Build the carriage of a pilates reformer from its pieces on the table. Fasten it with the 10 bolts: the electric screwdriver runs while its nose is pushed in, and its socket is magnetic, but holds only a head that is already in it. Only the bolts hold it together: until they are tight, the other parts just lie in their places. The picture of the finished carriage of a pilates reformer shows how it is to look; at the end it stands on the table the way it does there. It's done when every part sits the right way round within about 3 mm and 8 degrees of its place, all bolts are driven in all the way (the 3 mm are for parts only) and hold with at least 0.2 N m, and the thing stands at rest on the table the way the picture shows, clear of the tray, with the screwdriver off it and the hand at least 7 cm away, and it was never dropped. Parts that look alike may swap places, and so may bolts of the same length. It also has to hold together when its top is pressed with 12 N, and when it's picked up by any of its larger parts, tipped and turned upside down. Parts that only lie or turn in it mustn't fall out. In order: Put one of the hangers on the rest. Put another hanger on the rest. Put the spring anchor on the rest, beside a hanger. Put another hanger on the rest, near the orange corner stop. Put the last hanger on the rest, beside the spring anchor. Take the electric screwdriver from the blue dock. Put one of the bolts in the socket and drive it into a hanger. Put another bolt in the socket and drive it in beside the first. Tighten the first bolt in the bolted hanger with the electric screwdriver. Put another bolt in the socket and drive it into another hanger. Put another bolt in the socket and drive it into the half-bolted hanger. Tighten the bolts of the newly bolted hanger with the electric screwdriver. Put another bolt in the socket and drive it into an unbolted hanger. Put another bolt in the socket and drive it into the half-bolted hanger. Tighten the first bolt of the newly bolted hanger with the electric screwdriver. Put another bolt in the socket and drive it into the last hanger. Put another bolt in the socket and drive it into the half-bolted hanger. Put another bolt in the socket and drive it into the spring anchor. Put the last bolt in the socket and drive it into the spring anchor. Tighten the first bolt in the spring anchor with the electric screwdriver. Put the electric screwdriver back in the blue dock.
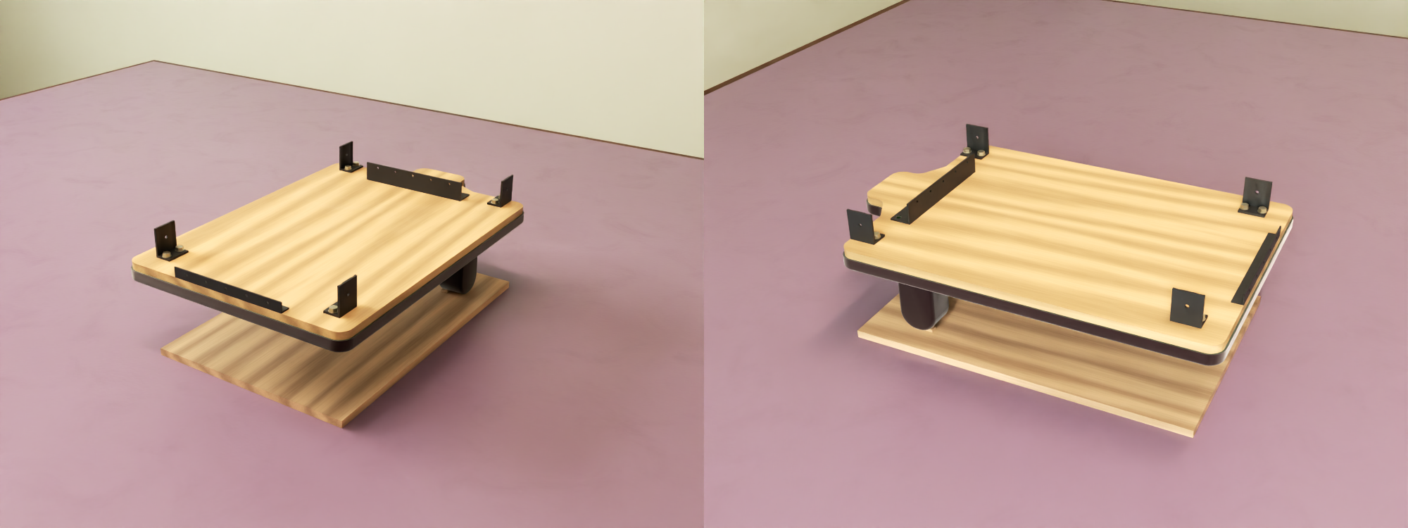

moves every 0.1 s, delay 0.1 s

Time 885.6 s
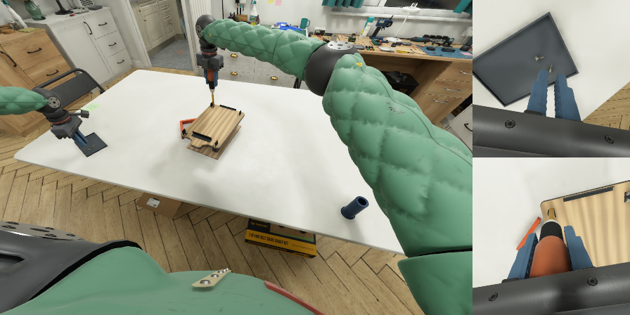C550 R471597451497600503589504455034e557540352 L326638390500600499515499401010e314518280

R501497498500503500500
R501497498500503500500
hold
hold
hold
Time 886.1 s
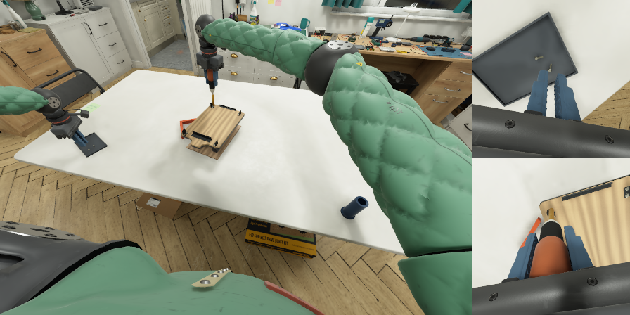C550 R471597450498600502587503451034e557539353 L326638390500600499515499401010e314518280

hold
hold
hold
R501498499
hold
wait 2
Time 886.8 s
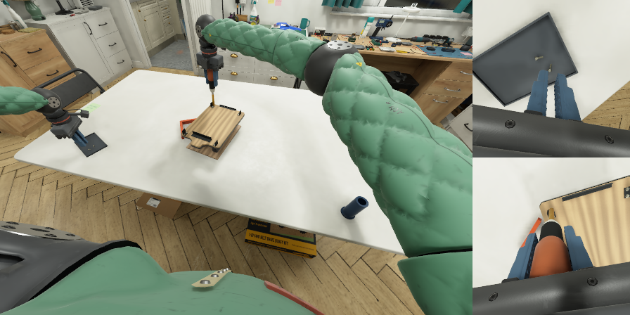C550 R471597451498600502587503451034e557540353 L326638390500600499515499401010e314518280

hold
R501497498
R501499498
R501505498
R501508498
R501502498500501500500
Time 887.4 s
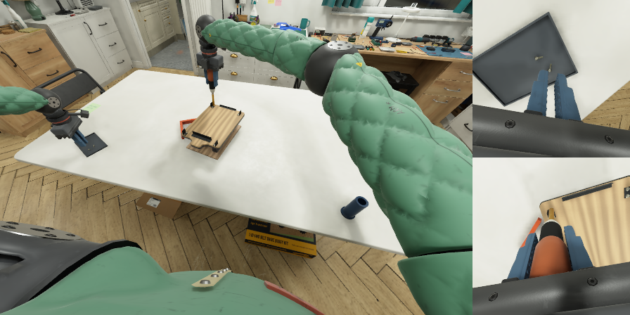C550 R471598451497600503587504451034e557540353 L326637390500600500515500401010e314518280

R501494499
R500494499501502501500
R501496498500503501500
R502496497500503500500
R501497497500503500500
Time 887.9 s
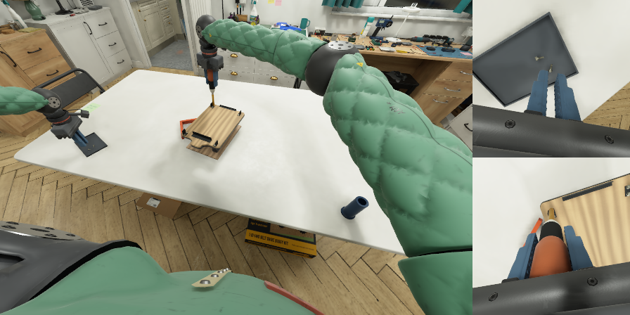C550 R471597450497600503586504449034e558540353 L326638390500600499515499401010e314518280

R501498498500503500500
R501498499500503500500
R501498499500502500500
hold
hold
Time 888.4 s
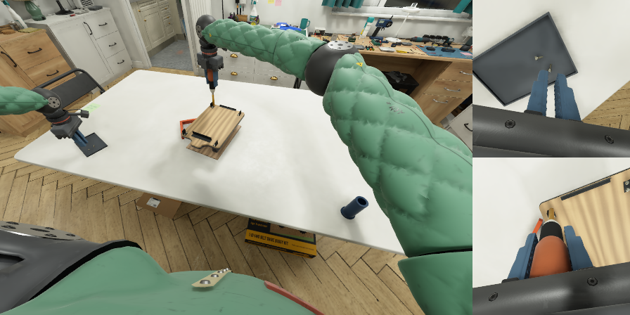C550 R471597450497600502583503444034e557540353 L326638390500600499515500401010e314518280

hold
hold
hold
hold
hold
